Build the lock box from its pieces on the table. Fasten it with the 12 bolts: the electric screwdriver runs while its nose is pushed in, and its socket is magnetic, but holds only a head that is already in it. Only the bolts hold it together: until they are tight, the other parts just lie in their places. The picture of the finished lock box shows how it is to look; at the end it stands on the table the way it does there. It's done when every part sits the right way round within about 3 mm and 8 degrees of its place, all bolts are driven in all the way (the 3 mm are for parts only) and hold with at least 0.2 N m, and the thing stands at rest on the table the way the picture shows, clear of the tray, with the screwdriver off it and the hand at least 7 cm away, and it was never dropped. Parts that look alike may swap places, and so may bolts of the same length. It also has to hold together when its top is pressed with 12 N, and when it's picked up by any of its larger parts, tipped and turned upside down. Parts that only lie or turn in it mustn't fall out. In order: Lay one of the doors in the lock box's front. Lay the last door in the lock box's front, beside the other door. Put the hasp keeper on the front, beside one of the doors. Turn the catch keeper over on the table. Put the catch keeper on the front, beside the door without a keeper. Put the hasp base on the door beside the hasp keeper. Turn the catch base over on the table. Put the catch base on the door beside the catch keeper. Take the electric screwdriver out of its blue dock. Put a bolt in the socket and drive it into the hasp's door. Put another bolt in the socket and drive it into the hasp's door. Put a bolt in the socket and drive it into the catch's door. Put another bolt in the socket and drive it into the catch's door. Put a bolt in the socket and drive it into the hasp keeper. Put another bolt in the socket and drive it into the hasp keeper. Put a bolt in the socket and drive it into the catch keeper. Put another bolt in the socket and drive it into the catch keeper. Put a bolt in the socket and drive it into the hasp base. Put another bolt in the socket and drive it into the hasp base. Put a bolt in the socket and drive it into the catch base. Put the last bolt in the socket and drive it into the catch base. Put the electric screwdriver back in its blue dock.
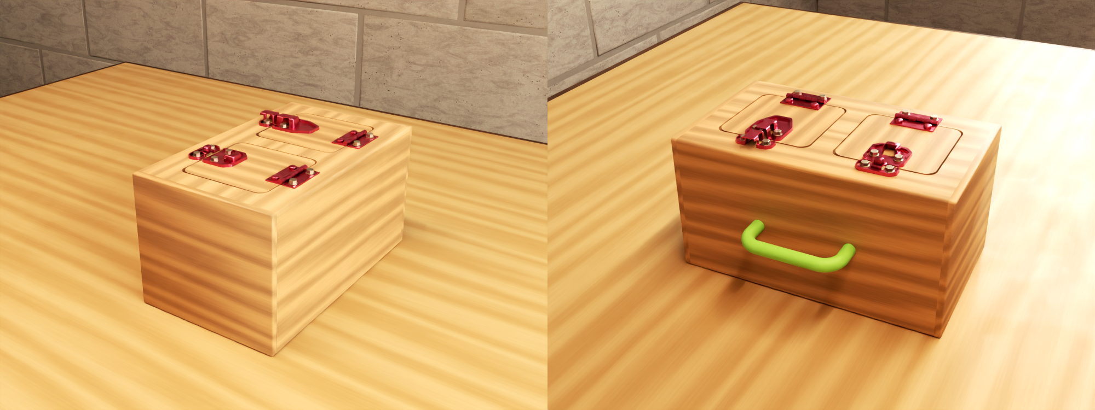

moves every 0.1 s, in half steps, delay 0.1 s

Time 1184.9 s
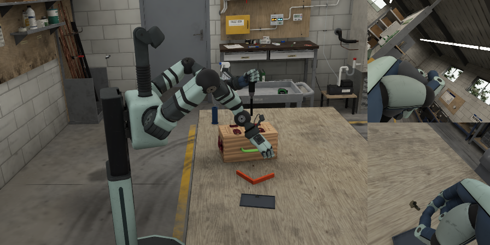C520 R581670603534591525541509409000t515534590i516542590m506538553r491536547e516580586 L575594659512469406405523481000t533447586i516470564m504472561r492474555e498596741

R495488516506486487500
R498498501500500500500
hold
hold
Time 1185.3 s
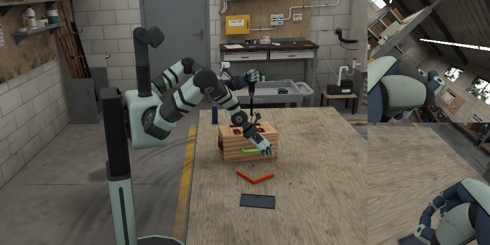C520 R581668604537589527546508411000t515534590i516542590m506538553r491536547e514579584 L574594658512469406405523481000t533447586i516470564m504472561r492474555e498596741

hold
hold
hold
Lm501489485
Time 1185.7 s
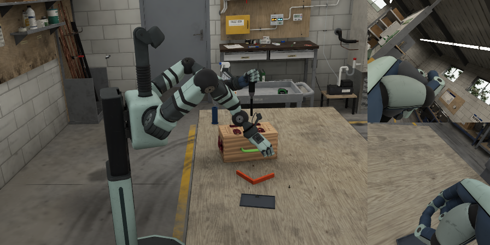C520 R581668604537589527545508411000t515534590i516542590m506538553r491536547e514579584 L575594659512469406405523481000t533447586i516470564m504472561r492474555e498596741

Rt501506497i501496498m500500501r500500501
Rt500501499i500501500m500500502r500499504
Rt500496500i499506501m500499506r500498506 Li501494478
Rt499494500i499508501m500498508r500499505
Ri499506501r500499504
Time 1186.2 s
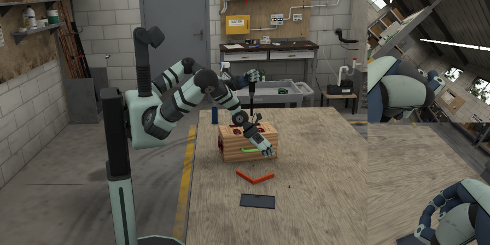C520 R581668604537589527545508411000t515533590i516546591m506537557r491535552e514579584 L575594659512469406405523481000t533447586i517470564m505472561r492474555e498596741

Rm500500504r500499503
Rt500499501
Lm500490484
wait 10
Li500493478
hold
Lm501490484
hold
hold
hold
hold
hold
hold
Lt495490494
hold
hold
hold
hold
hold
Lt496490494
hold
hold
hold
Lm500490483
hold
hold
Lr501489487
hold
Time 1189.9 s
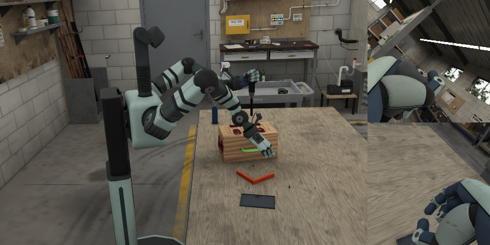C520 R581668604537589527545508411002t514529591i515550592m506537562r491534555e514579584 L575594659512469406405523481000t533447586i517470564m504472561r492474555e498596741

Li501494478
hold
hold
hold
hold
hold
hold
hold
hold
Lm501490484
hold
Lr501489486
hold
hold
hold
hold
hold
Li500493478
hold
hold
hold
Lm500490484
hold
hold
hold
hold
hold
hold
hold
Lt496490494
hold
hold
hold
hold
hold
hold
hold
hold
Li501494478
hold
Lm501490484
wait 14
Li500493478
hold
hold
hold
hold
hold
hold
hold
hold
hold
hold
Lm500490484
hold
hold
hold
hold
hold
hold
hold
hold
hold
hold
Li501494478
hold
hold
hold
hold
hold
hold
hold
hold
hold
hold
hold
hold
hold
R494500502500502500500 Lm501489484
R488506502498508501500
R480516503499514503500
R472532503497524505500 Li500493478
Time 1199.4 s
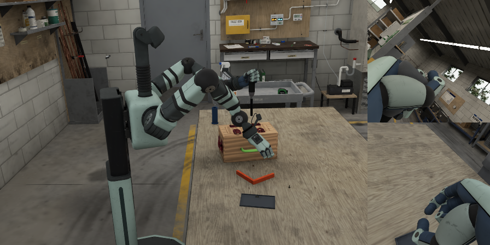C520 R579670604537590525540508409002t514529591i515550592m506537562r491534555e516579586 L575594658512469406405523481000t533447586i517470564m505472561r492474555e498596741

R463550504497534505500
R462568506496546508500
R464582506497554509500
R467592503497558511500 Lt495490494
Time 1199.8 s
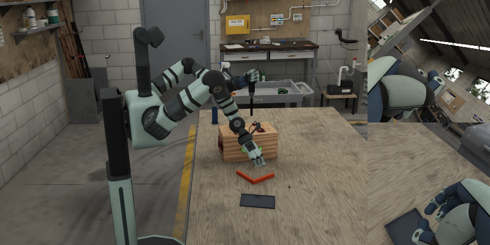C520 R572684605538592511510508401002t514529591i515550592m506537562r491534555e525587600 L575594659512469406405523480000t533447586i516470564m505472561r492474555e498596741

R471594501499558511500
R475592502501554510500
R480586503501548508500
R484572503500536506500
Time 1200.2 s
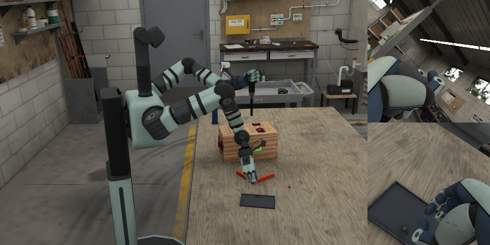C520 R567702605533595498473507404002t514529591i515550592m506537562r491534555e533600608 L575594659512469406405523480000t532447586i516470564m505472561r492474555e498596741

R487554500501524504500
R491534499503514501500
R493520498 Lt496490494
R497508499500502500500
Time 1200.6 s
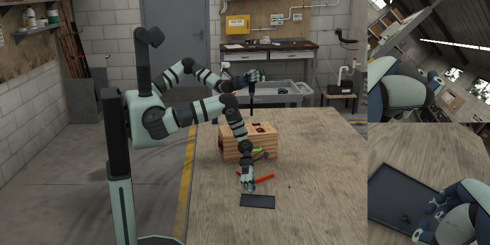C520 R565713605529595494458507410002t514529591i515550592m506537562r491534555e537611612 L575594659512469406405523480000t532447586i516470564m505472561r492474555e498596741

hold
hold
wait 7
Li501494478
hold
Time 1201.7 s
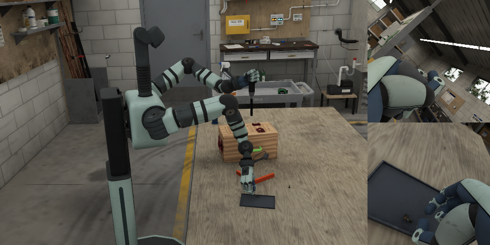C520 R565713605529595493458507410002t514529591i515550592m506537562r491534555e537613612 L575594659512469406405523481000t533447586i516470564m504472561r492474555e498596741

hold
Lm500489484
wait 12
Li500493478
hold
hold
R500500500502502499500
R504504499506502498500 Lt496490494
R508512497508504497500
R509516497507504496500
R509518495505504496500
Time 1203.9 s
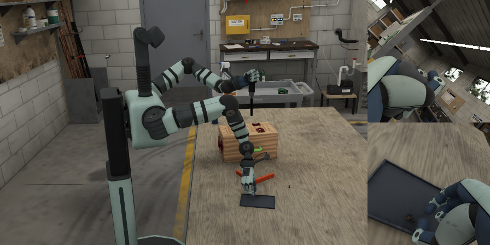C520 R567715604530595496456510411002t514529591i515550592m506537562r491534555e537613611 L574594659512469406405523481000t533447586i516470564m504472561r492474555e498596741

R505518496504502499500
R502516499504502499500
R498512501
hold
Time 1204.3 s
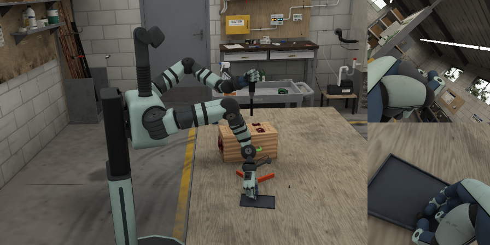C520 R568719604531595498454514412002t514529591i515550592m506537562r491534555e538616609 L575594659512469406405523481000t533447586i516470564m504472561r492474555e498596741

R498502501
hold
Ri499501501
hold
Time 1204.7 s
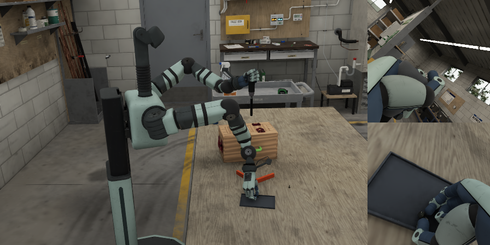C520 R569720604532595498454514412002t514529591i515550591m506537562r491534555e538617609 L574594659512469406405523481000t533447586i516470564m504472561r492474555e498596741

hold
hold
Ri499502502
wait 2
R496502501t500502499i500499500 Li501494478
Rt501505498i501496499m500500499r500500499 Lr500489485
Rt501507496i501494497m500500497r500500497 Lm501489485
Rt500499500i500501501m500500501r500500501
Rt499498502i499501502
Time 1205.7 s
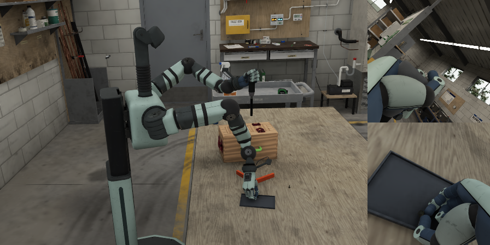C520 R568720604532595498454514412000t515533589i516546590m506537560r491534553e538617609 L575594659512469406405523481000t533446586i517470564m505472561r492474555e498596741

Rt500499501i500500501m499500502r500500502 Lr501489486
R497502499t500504499i500497499m500500498r500501498
Rt500501500i500501501m499500500r501500500
R498498501t500499501m500500501
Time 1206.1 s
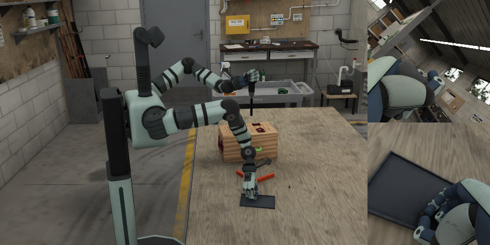C520 R568720604532595498454514412000t515533590i516545590m505537561r491534554e538617609 L574594659512469406405523481000t533446586i517470564m505472561r492474555e498596741

Rm500500501r500500501
Ri499503502
Lm500490484
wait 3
R497502499i499503502
R499504498
Li500493478
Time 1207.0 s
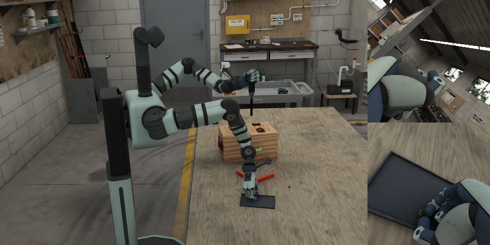C520 R568720604532595498454514412000t515531591i516547591m505536562r492534555e538617610 L574594659512469406405523481000t533446586i517470564m504472561r492474555e498596741

hold
Rt500501500i499502502
Rt500504500i500497501 Lm501490484
Rt500505500i501496501
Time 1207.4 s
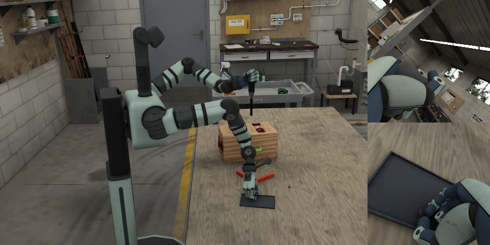C520 R568720604532595498454514412000t515532591i516546591m505536562r492534555e538617610 L574594659512469406405523481000t533447586i516470564m504472561r492474555e498596741

hold
Rt500502498i500499499
Rt500505496i500497497m500500498r500500498
Rt501507495i501494496m500500497
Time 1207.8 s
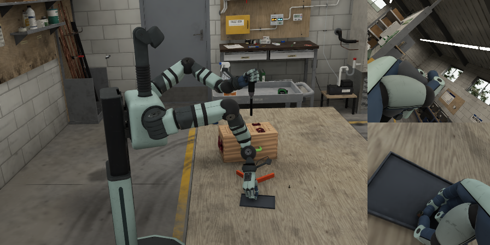C520 R569720604532595498454514412000t515533591i516545591m505537562r492534555e538617610 L574594659512469406405523481000t533447586i516470564m505472561r492474555e498596741

Rr500500498
R498500501m500500497r500500498
R498496501m500500497r500500498
R497492499r500500498
